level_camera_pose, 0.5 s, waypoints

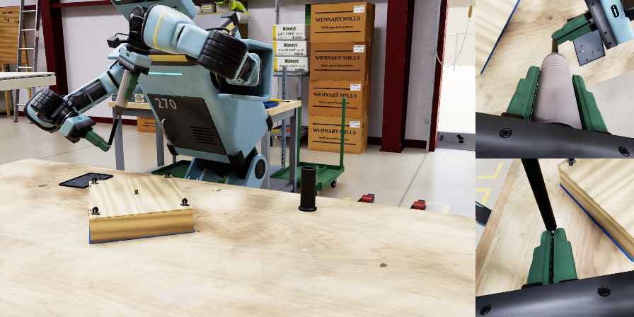R -391 276 1374, 80 59 -11, -14 0 -99, 2. L -321 119 1366, -34 94 4, -56 -24 79, 34. Base. Camera 1168, 0 22 97, 100 1 0
R402569593580559489486500401002 L420530591466594504444476579034 B500500500

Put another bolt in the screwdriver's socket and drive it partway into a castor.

R402569594580559489486500401000 L420530591465594504475486596001
